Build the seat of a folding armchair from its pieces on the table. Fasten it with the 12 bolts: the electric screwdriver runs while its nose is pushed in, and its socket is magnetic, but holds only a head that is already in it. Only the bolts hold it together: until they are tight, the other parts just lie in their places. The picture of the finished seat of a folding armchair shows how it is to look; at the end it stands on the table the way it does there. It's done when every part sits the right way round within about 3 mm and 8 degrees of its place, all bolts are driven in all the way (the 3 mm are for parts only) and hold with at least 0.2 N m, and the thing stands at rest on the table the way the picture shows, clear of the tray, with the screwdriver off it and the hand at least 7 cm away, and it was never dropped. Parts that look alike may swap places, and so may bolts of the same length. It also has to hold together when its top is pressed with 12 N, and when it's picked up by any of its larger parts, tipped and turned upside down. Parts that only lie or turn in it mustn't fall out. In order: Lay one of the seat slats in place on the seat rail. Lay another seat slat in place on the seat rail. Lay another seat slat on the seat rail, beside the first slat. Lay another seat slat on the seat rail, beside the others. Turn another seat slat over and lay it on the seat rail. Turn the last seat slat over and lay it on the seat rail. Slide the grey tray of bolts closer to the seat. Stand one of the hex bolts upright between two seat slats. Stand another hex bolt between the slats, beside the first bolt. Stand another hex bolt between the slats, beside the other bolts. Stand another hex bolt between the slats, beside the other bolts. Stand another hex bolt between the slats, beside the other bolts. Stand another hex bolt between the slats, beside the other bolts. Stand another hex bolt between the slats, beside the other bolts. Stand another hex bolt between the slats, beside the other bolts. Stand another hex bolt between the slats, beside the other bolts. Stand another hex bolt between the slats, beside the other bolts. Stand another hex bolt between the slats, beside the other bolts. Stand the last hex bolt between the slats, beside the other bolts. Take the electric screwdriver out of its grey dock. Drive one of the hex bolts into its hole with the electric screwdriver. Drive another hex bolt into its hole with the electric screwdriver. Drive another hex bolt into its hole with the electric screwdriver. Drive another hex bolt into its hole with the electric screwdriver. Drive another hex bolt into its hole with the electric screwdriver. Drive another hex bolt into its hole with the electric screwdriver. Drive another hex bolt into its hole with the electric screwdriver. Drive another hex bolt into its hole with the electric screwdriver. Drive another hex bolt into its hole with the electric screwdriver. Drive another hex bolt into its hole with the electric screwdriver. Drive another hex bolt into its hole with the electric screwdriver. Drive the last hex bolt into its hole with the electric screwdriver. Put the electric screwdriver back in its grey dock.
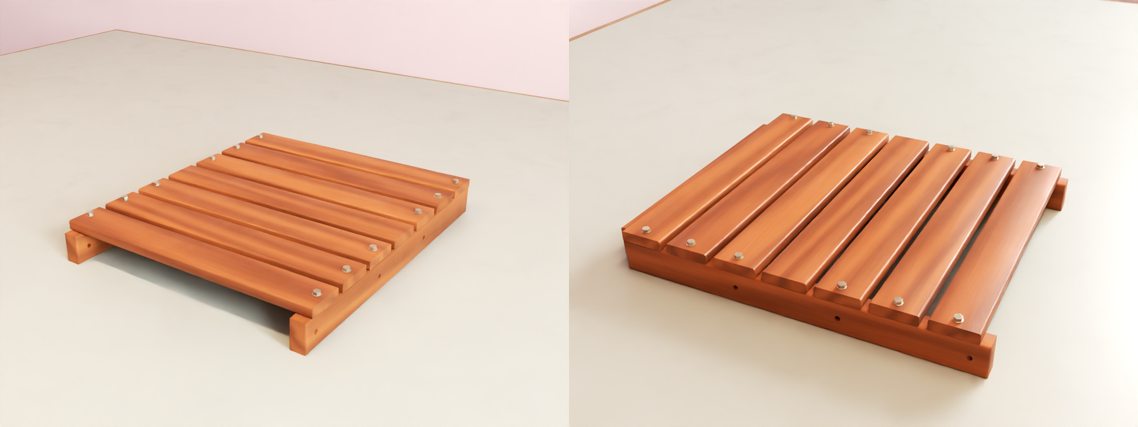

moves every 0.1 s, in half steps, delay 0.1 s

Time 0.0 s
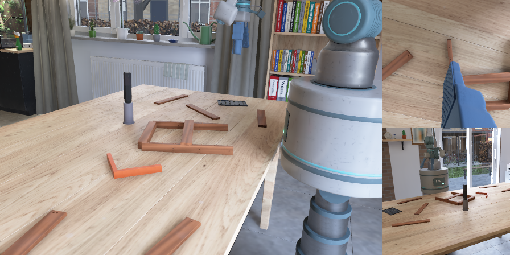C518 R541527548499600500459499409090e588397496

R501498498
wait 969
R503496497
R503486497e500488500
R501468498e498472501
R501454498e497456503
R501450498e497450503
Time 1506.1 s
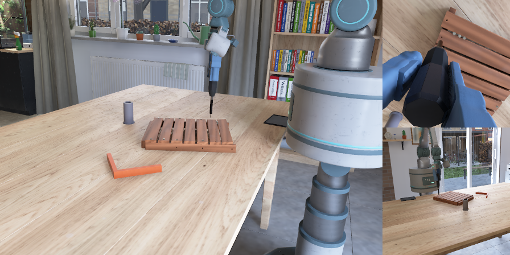C518 R521552547495600499511500401029e566404527

hold
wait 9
R502498499
R506500500
R508502502
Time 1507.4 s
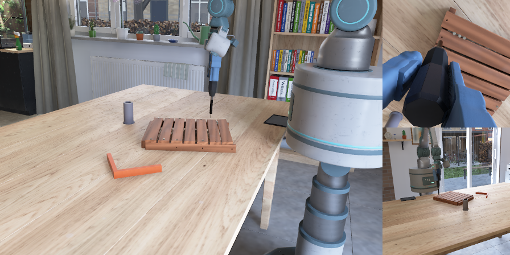C518 R521552547495600499511500401029e566404528

R508504502
R506506500
hold
R502498499
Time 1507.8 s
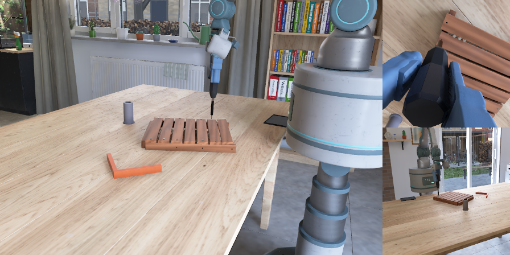C518 R522554547495600499511500401029e565405528

R502496499
R504498499
hold
R502498499
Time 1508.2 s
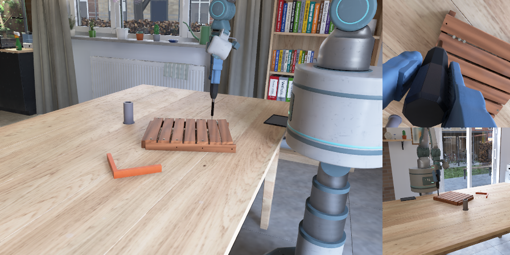C518 R523554547495600499511500401029e565405528

R501498498
R501500498
R502502501
R502496499
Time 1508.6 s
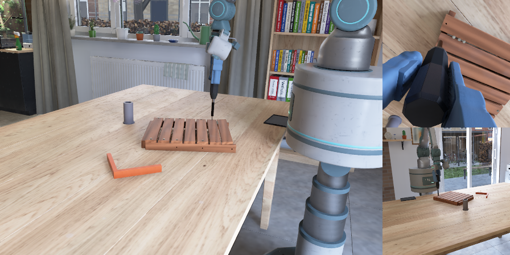C518 R523554547495600499511500401029e564405529

hold
hold
hold
hold
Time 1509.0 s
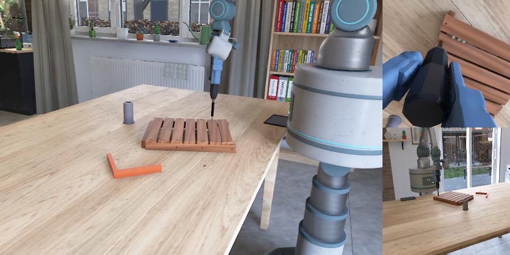C518 R523554547495600499511500401029e565405528

hold
hold
hold
hold
hold
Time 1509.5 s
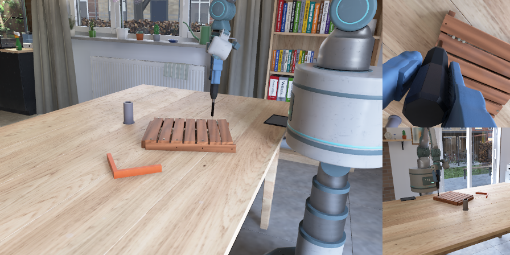C518 R523554547495600499511500401029e565405528

hold
hold
hold
hold
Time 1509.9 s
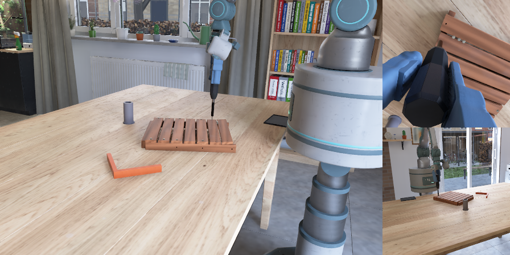C518 R523554547495600499511500401029e565405528

R500496500
R500494500
R500492500
hold
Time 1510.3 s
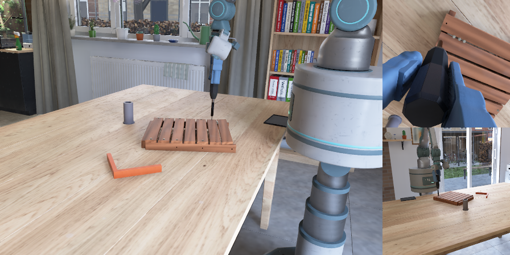C518 R522554547495600499511500401029e565405528

hold
hold
R502498499
hold
R502498499
